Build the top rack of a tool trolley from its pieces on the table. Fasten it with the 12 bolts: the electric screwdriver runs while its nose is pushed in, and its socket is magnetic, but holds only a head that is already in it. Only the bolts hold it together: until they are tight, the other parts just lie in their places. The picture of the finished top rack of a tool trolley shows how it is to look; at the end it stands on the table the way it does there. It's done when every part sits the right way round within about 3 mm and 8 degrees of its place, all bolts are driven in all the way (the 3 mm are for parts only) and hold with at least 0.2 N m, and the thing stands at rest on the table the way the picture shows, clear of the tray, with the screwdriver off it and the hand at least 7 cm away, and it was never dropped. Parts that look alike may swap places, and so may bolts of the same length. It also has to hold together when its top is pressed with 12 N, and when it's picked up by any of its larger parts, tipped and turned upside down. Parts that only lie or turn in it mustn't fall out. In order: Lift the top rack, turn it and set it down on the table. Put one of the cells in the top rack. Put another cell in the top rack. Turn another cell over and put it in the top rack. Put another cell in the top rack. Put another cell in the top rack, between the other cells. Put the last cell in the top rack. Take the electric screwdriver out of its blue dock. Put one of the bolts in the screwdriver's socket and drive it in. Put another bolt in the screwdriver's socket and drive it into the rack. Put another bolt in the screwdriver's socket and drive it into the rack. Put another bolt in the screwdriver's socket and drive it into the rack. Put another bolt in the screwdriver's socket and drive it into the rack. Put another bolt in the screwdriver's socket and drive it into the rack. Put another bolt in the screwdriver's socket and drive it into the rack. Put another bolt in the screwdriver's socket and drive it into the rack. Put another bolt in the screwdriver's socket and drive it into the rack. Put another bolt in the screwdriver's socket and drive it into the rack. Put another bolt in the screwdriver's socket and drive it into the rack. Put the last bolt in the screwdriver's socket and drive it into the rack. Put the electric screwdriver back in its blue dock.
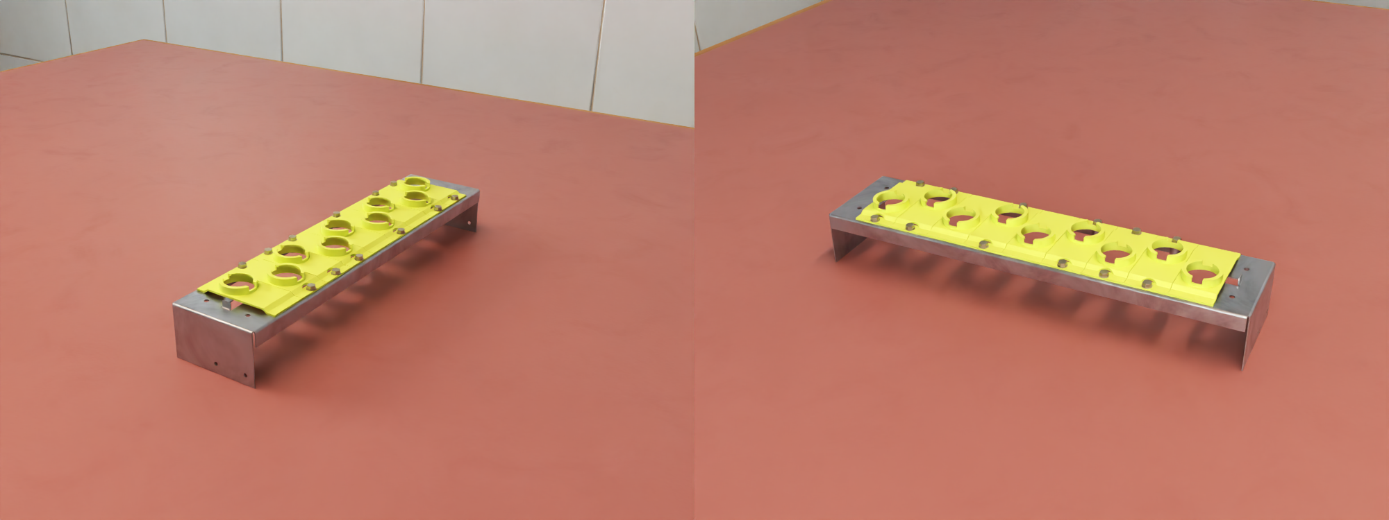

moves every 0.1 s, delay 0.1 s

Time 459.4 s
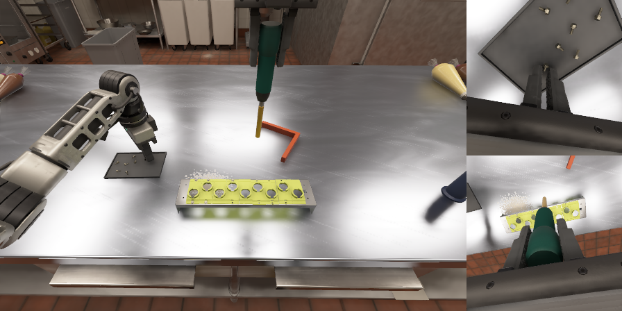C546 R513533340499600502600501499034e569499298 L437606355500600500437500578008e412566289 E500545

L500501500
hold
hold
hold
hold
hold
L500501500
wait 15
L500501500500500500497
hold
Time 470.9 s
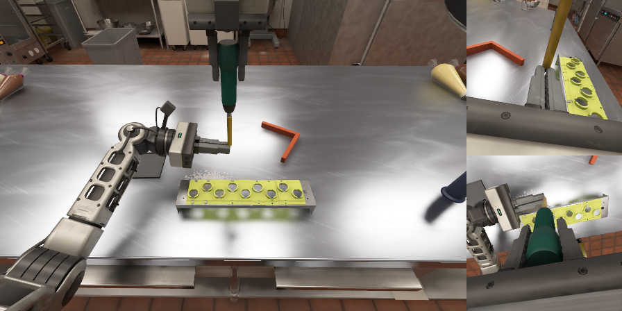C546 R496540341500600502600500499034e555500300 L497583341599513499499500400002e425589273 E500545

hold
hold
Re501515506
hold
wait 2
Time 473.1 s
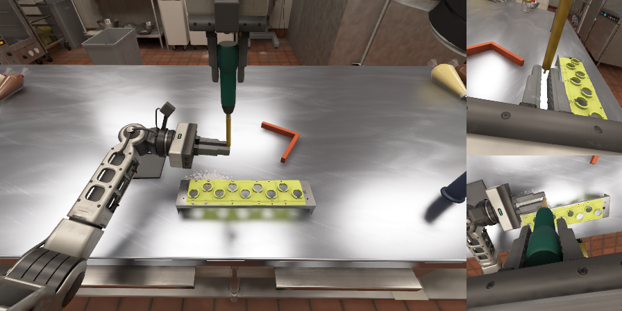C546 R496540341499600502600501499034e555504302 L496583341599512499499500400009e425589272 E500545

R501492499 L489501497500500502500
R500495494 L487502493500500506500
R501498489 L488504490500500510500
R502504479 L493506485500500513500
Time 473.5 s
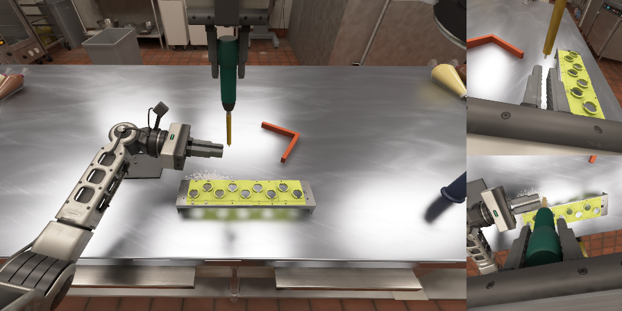C546 R496538339499600502600501499034e556503301 L491584338598521499499500400008e420589270 E500545

R502509470 L497508482500500515500
R503513461 L500508480500500517500e487499495
R504516456 L501508480500500517500
R503516459e517502498 L502509482500501516500
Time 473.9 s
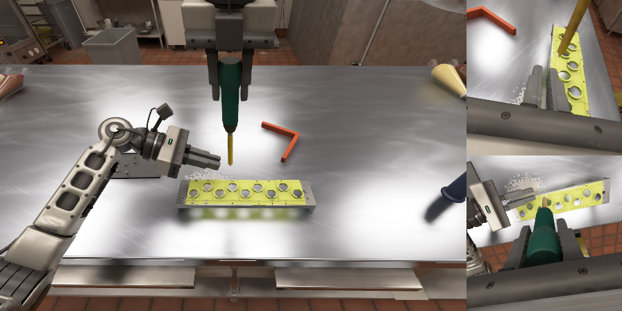C546 R497544322499600503600501499034e566505301 L490588330590544500500500400008e413588268 E500545

R502515467 L503510485500501513500
R501514478 L504511490500500508500
R500512487 L505511494500500505500
R500508494 L504510497
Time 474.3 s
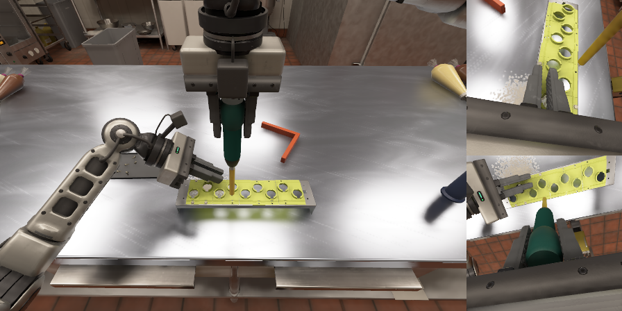C546 R498551312499600503600501499034e569506301 L492593325582557499499500400008e412587268 E500545

R500504498 L503508499
R500501500 L502505500
L501504500
hold
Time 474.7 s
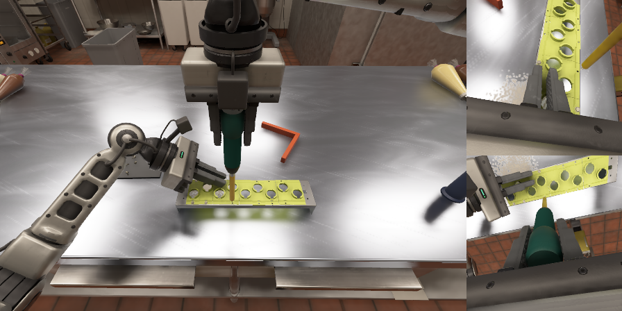C546 R498552311499600502600501499034e569507301 L493594325583556499499500400008e412588267 E500545

hold
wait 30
R500500501
R500502501
R500504501 L499503500
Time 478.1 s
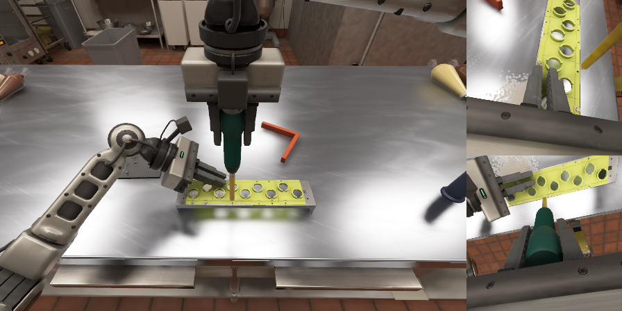C546 R498552312499600502600501499034e569507301 L493594325583556499499500400008e412588267 E500545

R500504500
R500503500
R500503500
hold
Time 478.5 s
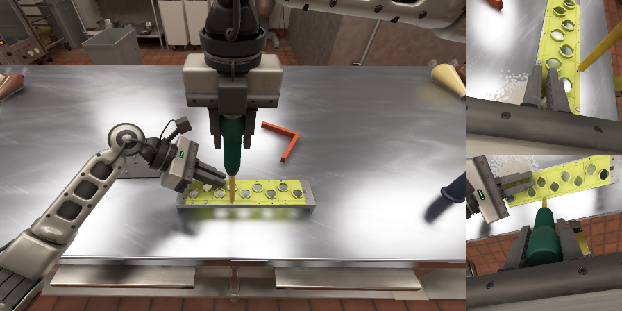C546 R498554312499600502600501499034e569508301 L493594325583556499499500400008e412588267 E500545

R500501500
R500501500
hold
hold
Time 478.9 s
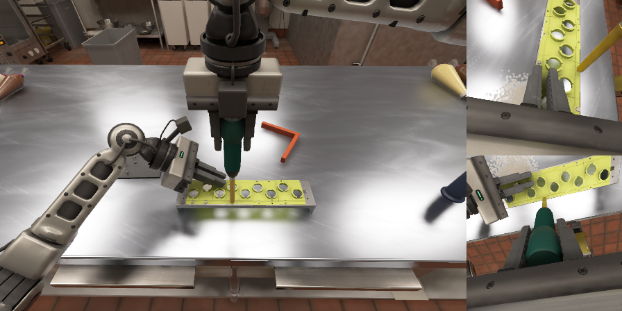C546 R498555312499600503600501499034e569508301 L493594325583556499499500400008e412588267 E500545

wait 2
Re499512503 Le486490505
hold
R500500501
hold
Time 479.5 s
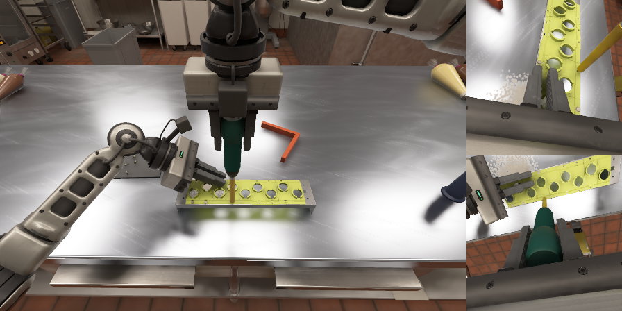C546 R498555312499600502600501499034e569511302 L493594325583557499499500400008e409585268 E500545

hold
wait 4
R500500500
R500502500
R500504500
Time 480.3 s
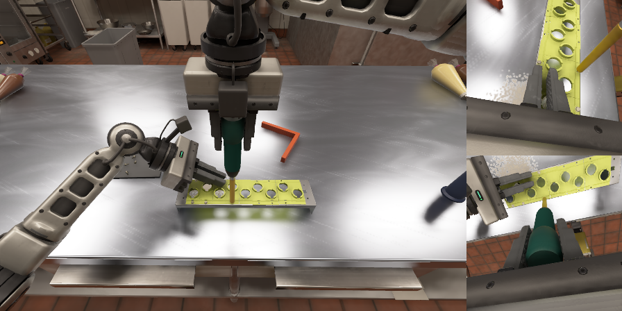C546 R498555312499600502600501499034e569511302 L493594325583556499499500400008e409585268 E500545

R500504500
R500505501
hold
R500504500
